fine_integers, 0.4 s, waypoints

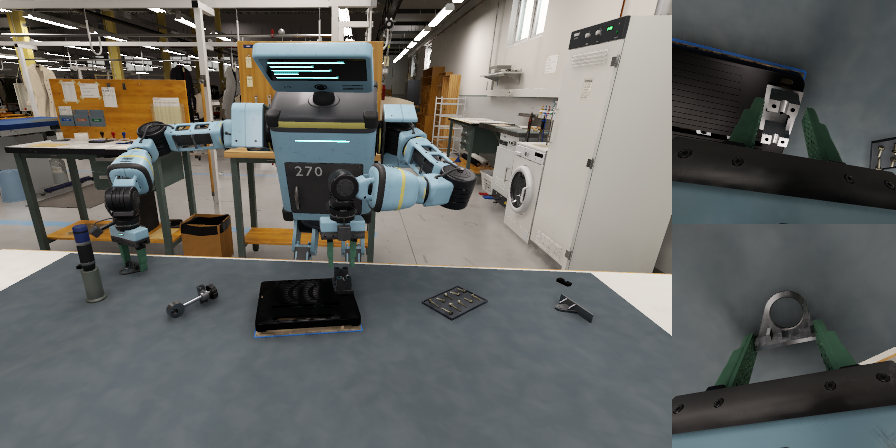R 368 -552 775, 0 0 -100, -38 -92 0, 63. L 456 81 852, 2 0 -100, -19 98 0, 45. Base. Camera 1337 122 1271, -94 -6 -33, -7 100 1
36764,-55167,77517,30807,-6125,-52,6341,45570,8086,85156,-2955,31051,-34,4502,0,0,0

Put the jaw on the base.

36764,-55167,78317,30899,-6147,28,5327,45604,8172,85247,-3004,31024,-31,4502,7,-17,0
